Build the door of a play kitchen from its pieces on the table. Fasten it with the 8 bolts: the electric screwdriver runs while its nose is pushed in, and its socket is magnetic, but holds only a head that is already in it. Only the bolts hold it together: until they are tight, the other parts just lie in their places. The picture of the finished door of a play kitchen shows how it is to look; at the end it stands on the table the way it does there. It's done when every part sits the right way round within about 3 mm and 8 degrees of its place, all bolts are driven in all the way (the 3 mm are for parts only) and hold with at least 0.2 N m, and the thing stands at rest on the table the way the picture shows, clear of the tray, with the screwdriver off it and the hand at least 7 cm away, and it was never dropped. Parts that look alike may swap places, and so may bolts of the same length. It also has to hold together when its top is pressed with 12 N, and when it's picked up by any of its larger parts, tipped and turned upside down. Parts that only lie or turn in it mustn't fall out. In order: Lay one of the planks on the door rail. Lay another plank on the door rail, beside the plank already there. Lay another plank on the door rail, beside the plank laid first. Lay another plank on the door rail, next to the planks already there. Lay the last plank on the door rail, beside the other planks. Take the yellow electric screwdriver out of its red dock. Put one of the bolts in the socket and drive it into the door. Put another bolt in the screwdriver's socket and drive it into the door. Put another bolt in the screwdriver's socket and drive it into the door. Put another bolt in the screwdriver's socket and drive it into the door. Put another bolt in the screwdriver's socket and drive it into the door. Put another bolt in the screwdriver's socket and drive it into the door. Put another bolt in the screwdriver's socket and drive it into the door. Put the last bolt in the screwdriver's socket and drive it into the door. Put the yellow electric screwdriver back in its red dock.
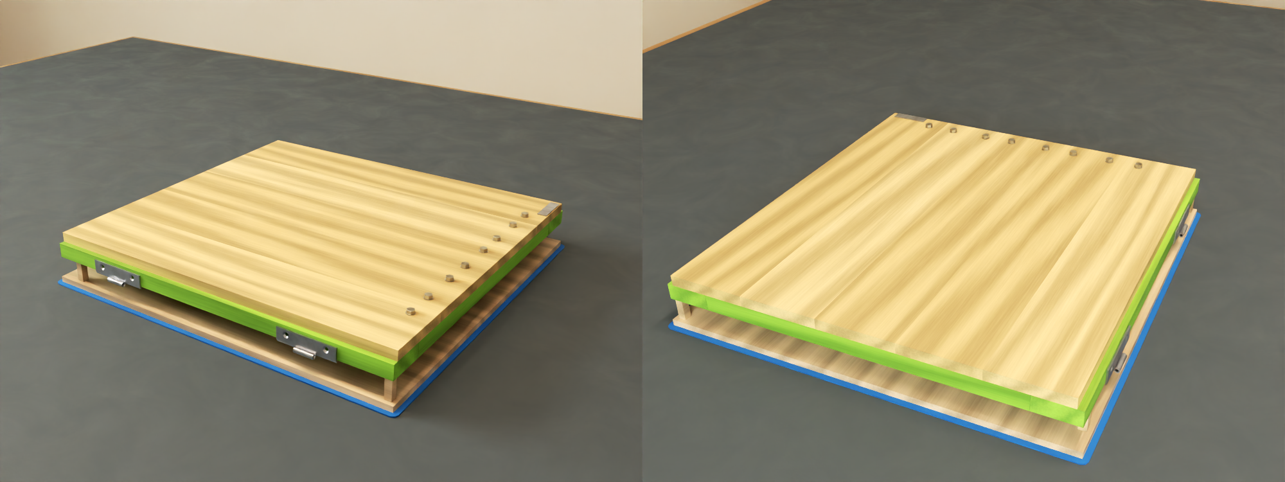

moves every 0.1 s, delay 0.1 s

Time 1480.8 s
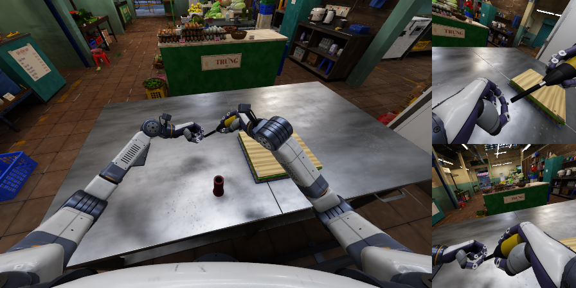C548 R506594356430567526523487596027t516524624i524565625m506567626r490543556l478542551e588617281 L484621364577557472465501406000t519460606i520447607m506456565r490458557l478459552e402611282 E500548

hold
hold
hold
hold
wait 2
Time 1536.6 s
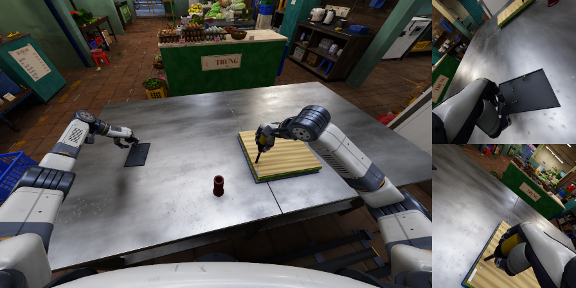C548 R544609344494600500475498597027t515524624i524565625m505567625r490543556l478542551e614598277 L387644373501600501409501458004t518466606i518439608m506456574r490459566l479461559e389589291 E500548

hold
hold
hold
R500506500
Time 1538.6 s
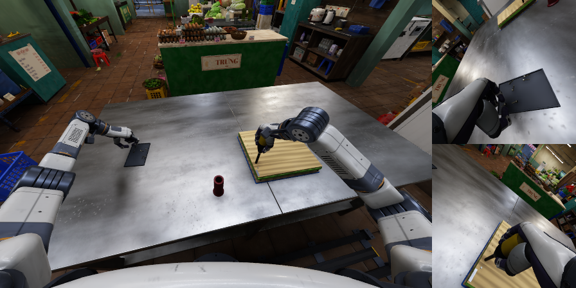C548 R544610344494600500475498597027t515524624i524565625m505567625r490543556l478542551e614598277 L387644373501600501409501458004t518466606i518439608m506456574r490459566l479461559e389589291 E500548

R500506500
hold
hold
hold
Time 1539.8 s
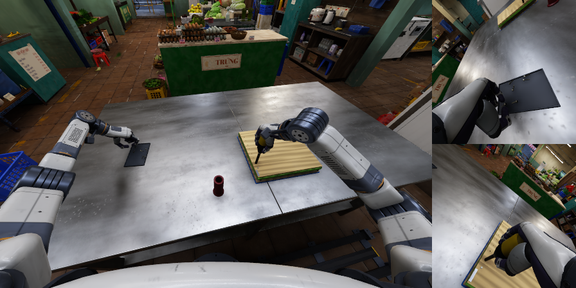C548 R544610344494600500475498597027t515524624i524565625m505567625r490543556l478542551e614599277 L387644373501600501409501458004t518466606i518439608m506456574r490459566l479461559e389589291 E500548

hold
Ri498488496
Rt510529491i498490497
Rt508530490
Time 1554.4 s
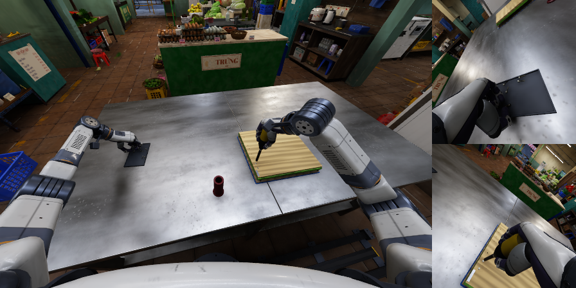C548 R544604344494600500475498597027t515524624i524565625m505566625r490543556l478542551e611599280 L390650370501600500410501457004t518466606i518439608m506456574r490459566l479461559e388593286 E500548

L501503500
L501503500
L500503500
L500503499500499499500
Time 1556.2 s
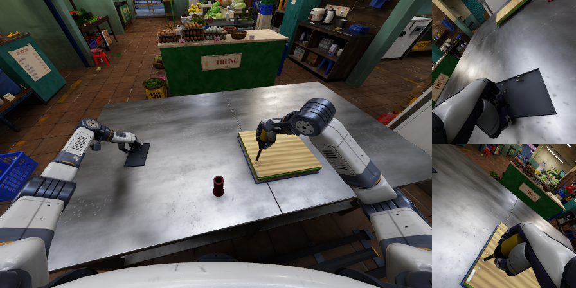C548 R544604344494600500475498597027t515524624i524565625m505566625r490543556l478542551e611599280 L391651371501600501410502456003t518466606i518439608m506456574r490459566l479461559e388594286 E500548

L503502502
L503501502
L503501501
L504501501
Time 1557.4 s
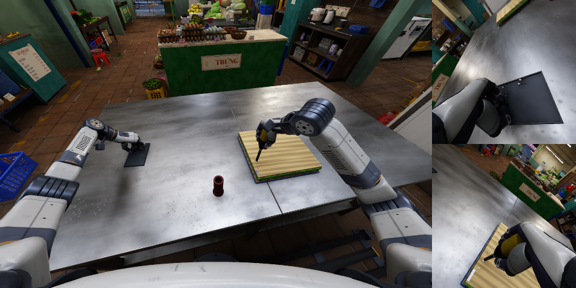C548 R544604344494600500475498597027t515524624i524565625m505566625r490543556l478542551e611599280 L393652372501600501410502456000t518463604i519443606m506456571r490459563l479461556e389595287 E500548

Rt504529490 L499503499i500501500m500500497l501499498
Lt500499500m500500497r500500497l500500498
L499500499i500501500m500500497l500500498
Rt503529490 Li500501501m500500497r499499498
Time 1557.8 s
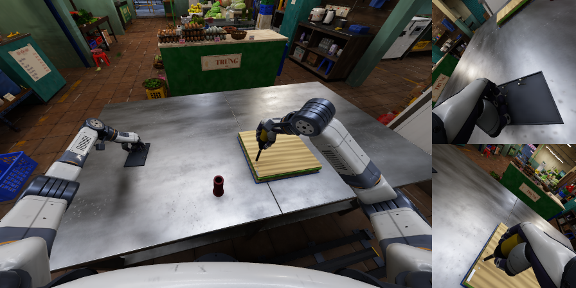C548 R544604344494600500475498597027t516524624i524565625m505566625r490543556l478542551e611599280 L393652372502600501410502456000t518462604i519444606m507456567r491460559l479460554e389595287 E500548

Lt500499500i500501501l500499499
Lm500499498r500499499l500499499
L499503500t500498500i500502500r500499499l500499499
Lr500499499
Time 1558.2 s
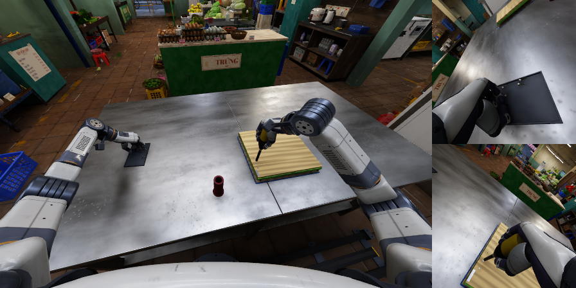C548 R544604344494600500475498597027t516524624i524565625m505566625r490543556l478542551e611599280 L393652372502600501410502456000t518461605i519445606m507455564r490458558l479459552e389595287 E500548

L500500500
Lt500499500
Li500501500
Lt500498500
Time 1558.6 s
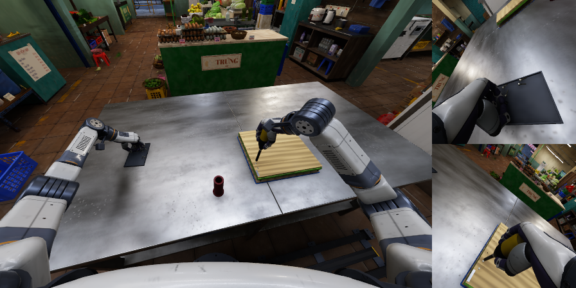C548 R544604344494600500475498597027t516524624i524565625m505566625r490543556l478542551e611599280 L393652372502600501410502456000t518460605i519446606m507455564r490458558l478459552e389595287 E500548

Rt502529490 Li500502500
hold
Rm501487494
Lt500498499
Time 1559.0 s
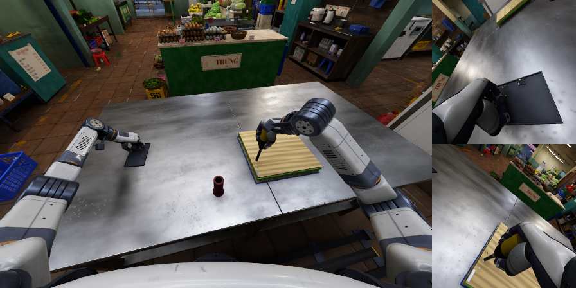C548 R544604344494600500475498597027t515524624i524565625m506566625r490543556l478542551e611599280 L393652372502600501410502456000t518460605i519446606m507455564r490458558l478459552e389595287 E500548

hold
Rm499487495 L499501500
L499502500
L499503500
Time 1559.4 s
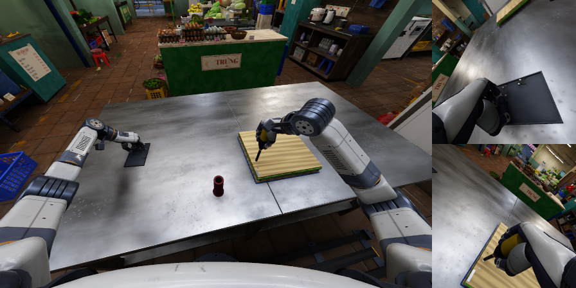C548 R544604344494600500475498597027t515524624i524565625m506567625r490543556l478542551e611599280 L393652372502600501410502456000t518460605i519446606m507455564r490458558l478459552e389595287 E500548

L499503500499500501500
Li500502500
hold
L499502500
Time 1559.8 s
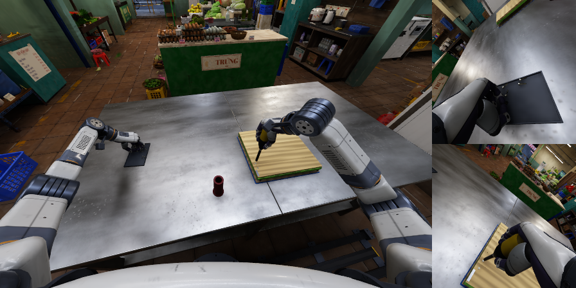C548 R544604344494600500475498597027t515524624i524565625m506567625r490543556l478542551e611599280 L393652372501600501410501456000t518460605i519446606m507455564r490458558l478459552e389594287 E500548

L499500499
L500499499
L500497500t500497499
L500494500i500502499
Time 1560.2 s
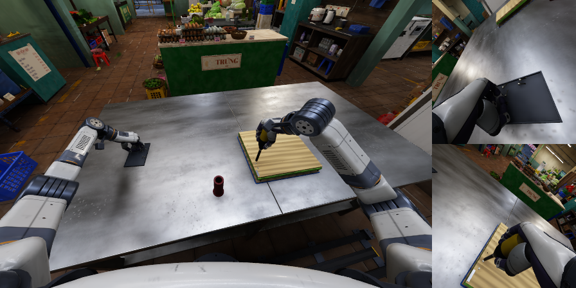C548 R544604344494600500475498597027t515524624i524565625m506567625r490543556l478542551e611599280 L393651372501600500410501456000t518460605i519446607m507455564r490458558l478459552e389594287 E500548

L500492500
L500490500i501503499
Rt503529491 L500486500
L500486500
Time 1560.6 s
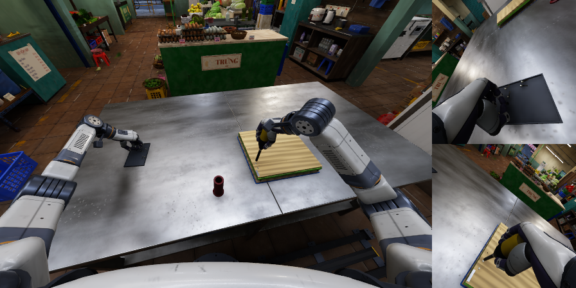C548 R544604344494600500475498597027t515524624i524565625m506567625r490543556l478542551e611599280 L393648372501600500410501456000t518459605i519446607m507455564r490458558l478459552e388594286 E500548

Rt503529490 L500492500i500503498
hold
hold
hold
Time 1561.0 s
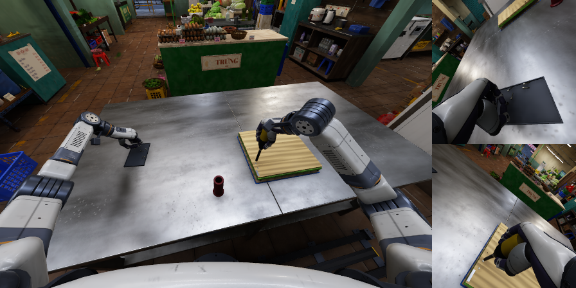C548 R544604344494600500475498597027t516524624i524565625m506567625r490543556l478542551e611599280 L393645372501600500410501456000t517459606i519446607m507455564r490458558l478459552e387593286 E500548

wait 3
Lt501497499
Rt504529490
hold
hold
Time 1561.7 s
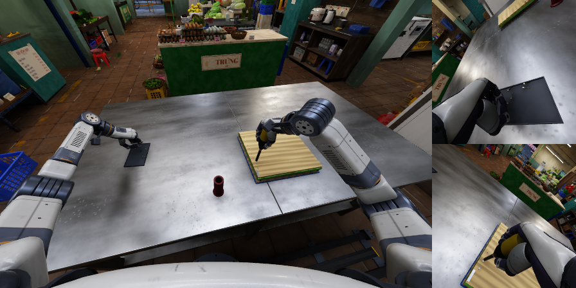C548 R544604344494600500475498597027t516524624i524565625m506567625r490543556l478542551e611599280 L393645372501600500410501456000t518459606i519446607m507455564r490458558l478459552e387593286 E500548

Rt503529490
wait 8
Rt502529490
hold
hold
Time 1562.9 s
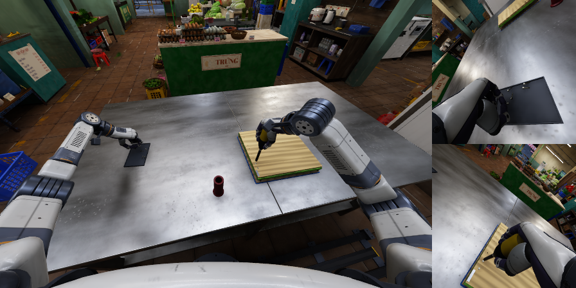C548 R544604344494600500475498597027t516524624i524565625m506566625r490543556l478542551e611599280 L393645372501600500410501456000t518459606i519446607m507455564r490458558l478459552e387593286 E500548

Li501504498
hold
hold
hold
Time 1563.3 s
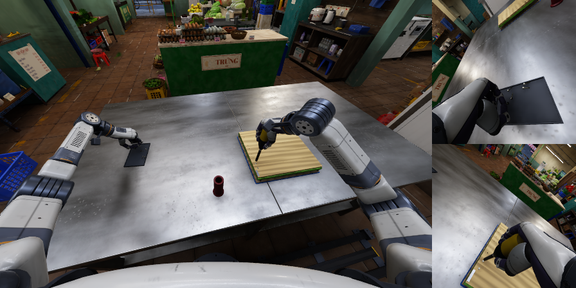C548 R544604344494600500475498597027t516524624i524565625m506567625r490543556l478542551e611599280 L393645372501600500410501456000t518459606i519447608m507455564r490458558l478459552e387593286 E500548

hold
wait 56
Li500504497
hold
Li501504497
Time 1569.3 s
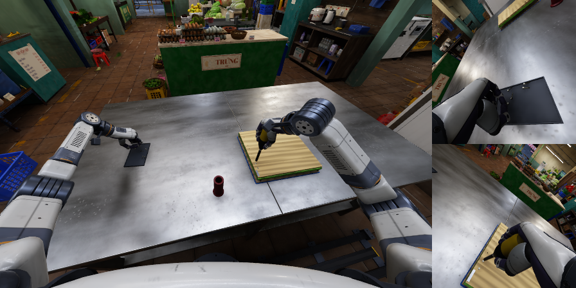C548 R544604344494600500475498597027t516524624i524565625m506567625r490543556l478542551e611599280 L393645372501600500410501456000t518459606i519447608m507455564r490458558l478459552e387593286 E500548

hold
hold
hold
hold
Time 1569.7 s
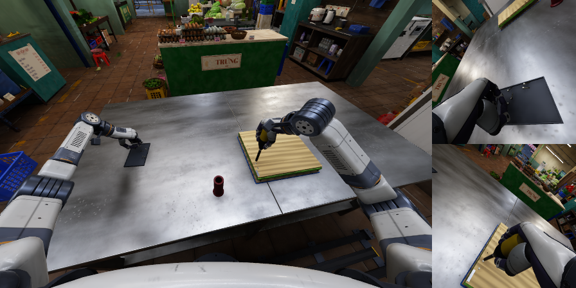C548 R544604344494600500475498597027t516524624i524565625m506567625r490543556l478542551e611599280 L393645372501600500410501456000t518459606i519447607m507455564r490458558l478459552e387593286 E500548

hold
hold
Lt500498499
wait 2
R498498500500501501500 L502492500
R496496501500502503500 L504480500500500499500
R494495502501502505500 L511476500497498497500
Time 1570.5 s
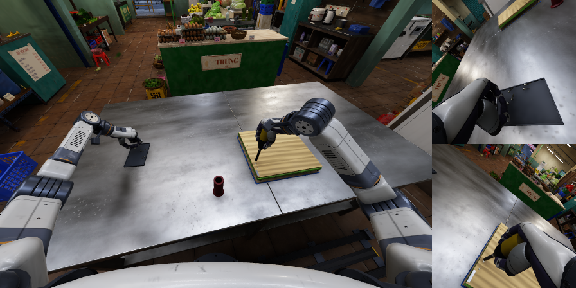C548 R543604344492600500476498597027t516524624i524565625m506567625r490543556l478542551e610600280 L394641372501600500410501456000t518460606i519447607m507455564r490458558l478459552e386592286 E500548

R493494502501503507500i497487496 L521479499494495496500
R491493502501504508500 L530485498493493495500
R490493503501505508500 L533489497492492494500
R489493503502505508500 L533492497492492493500
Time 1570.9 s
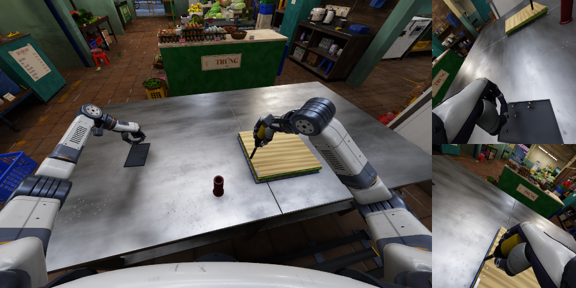C548 R540601345483599502481495598027t516524624i523565625m506567625r490543556l478542551e609601280 L403635371507600493414502449000t518460606i519447607m507455564r490458558l478459552e386592286 E500548

R488494503502504509500 L533494498492492493500
R488494503501504509500 L533495499492492493500
R489493504501505509500 L533495498491492494500
R490493504501505509500 L532496498491492494500
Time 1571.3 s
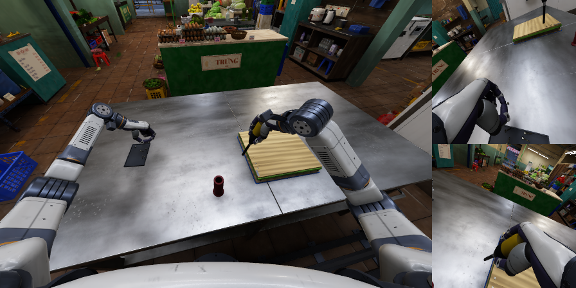C548 R534599347469595506490491599027t516524624i523565625m506567625r490543556l478542551e605605281 L419632370519596481422503438000t518460606i519447607m507455564r490458558l478459552e390596286 E500548

R489493503501504509500 L533496498492492493500e505505501
R489493503501504508500 L533495498493492493500
R488493503502505508500 L531494497493492493500
R488493503502505508500 L532494497493493492500
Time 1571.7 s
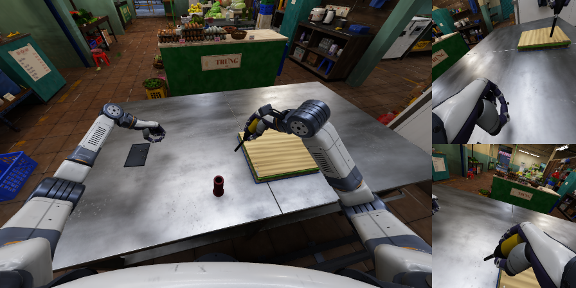C548 R529596349458590510497488599027t516524624i523565625m506567625r490543556l478542551e601608281 L433630369531591473430503429000t518460606i519447607m507455564r490458558l478459552e392598286 E500548

R488493502501505509500t502529490 L532495498493492492500
R489493502501504509500 L532495498494492492500
R489494503501504509500 L532494497494492492500
R489494503502505508500 L533494496494492491500
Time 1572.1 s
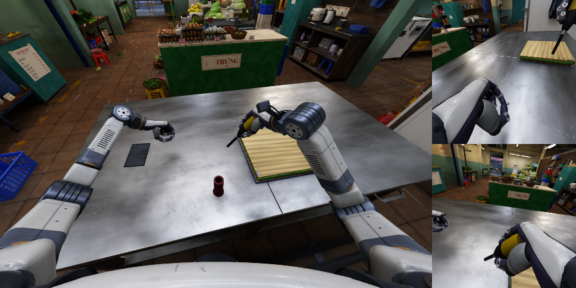C548 R523593350448584514505487599027t515524624i523565625m506567625r490543556l478542551e597612281 L448627367544584469439503421000t518460606i519447607m507455564r490458558l478459552e396603286 E500548

R489494503502505508500 L532496496494492491500
R488494502501504508500 L532496496494493491500
R488494503501504509500 L532495496495492491500
R488493503501505509500 L532494496495492491500
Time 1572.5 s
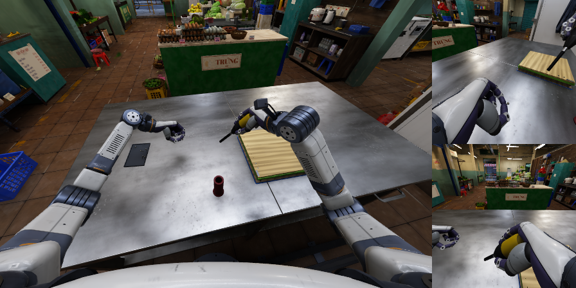C548 R518591352439577519514486598027t515524624i523565625m506567625r490543556l478542551e591615281 L462625366558575468449504414000t518460606i519447607m507455564r490458558l478459552e400608284 E500548

R489493503501505509500 L531495497495492491500
R486497503501504508500 L531495498495492491500
R483503505501504507500 L531496497494492492500
R482508506501503505500 L530496496495493492500
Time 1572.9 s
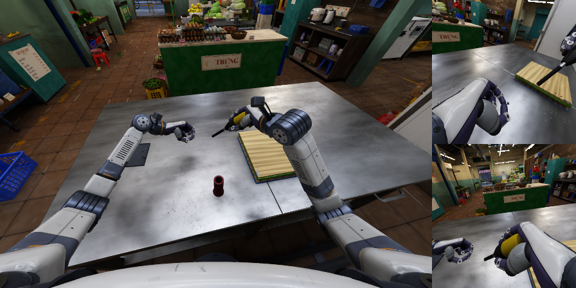C548 R512590354432569524522487597027t515524624i523565625m506567625r490543556l478542551e585619280 L476622365570564470459502409000t518460606i519447607m507455564r490458558l478459552e404613283 E500548

R484511505 L526497496496493492500
R488511503 L518498497497495495500
R491508503
R495504502
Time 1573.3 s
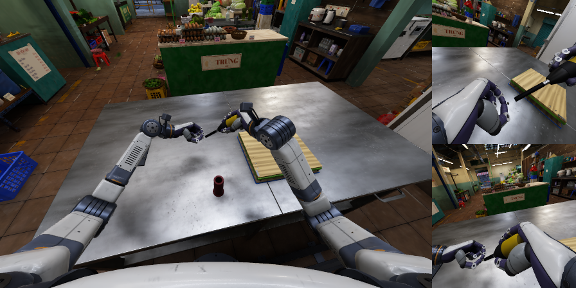C548 R506594356431567526523487596027t515524624i523565625m506567625r490543556l478542551e580622279 L484621364577558472466501406000t518460606i519447607m507455564r490458558l478459552e407616281 E500548

hold
L500499500
R500499499 L500499500
hold
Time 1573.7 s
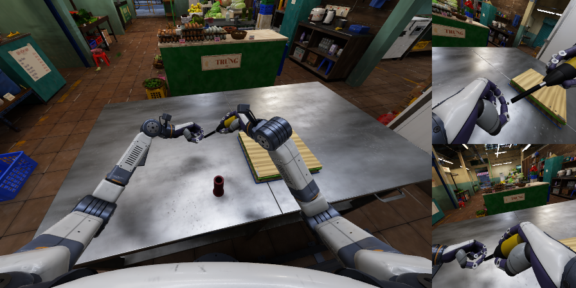C548 R505595356431567526523487596027t515524624i523565625m506567625r490543556l478542551e580622279 L484621364577558473466501406000t518460606i519447607m507455564r490458558l478459552e407616281 E500548

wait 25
Ri499487496
hold
hold
hold
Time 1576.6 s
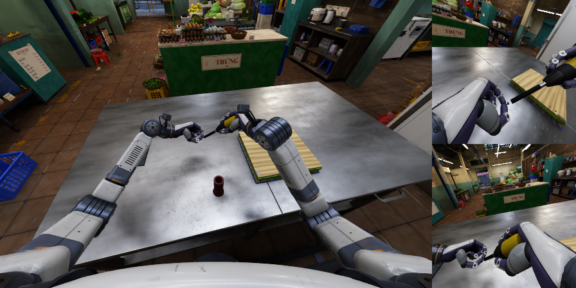C548 R505595356431567526523487596027t515524624i524565625m506567625r490543556l478542551e580622279 L484621364577558472466501406000t518460606i519447607m507455564r490458558l478459552e407616281 E500548

Rt503529490
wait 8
Rt504529490
hold
hold
hold
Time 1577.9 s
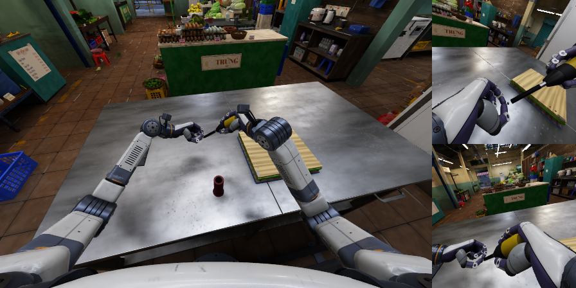C548 R505595356431567526523487596027t516524624i524565625m506567625r490543556l478542551e580622279 L484621364577558472466501406000t518460606i519447607m507455564r490458558l478459552e407616281 E500548

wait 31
Ri497487496
hold
hold
hold
hold
hold
hold
hold
hold
hold
hold
hold
hold
hold
hold
hold
hold
hold
hold
hold
hold
hold
hold
hold
Rt503529490
hold
hold
hold
Ri499488496
hold
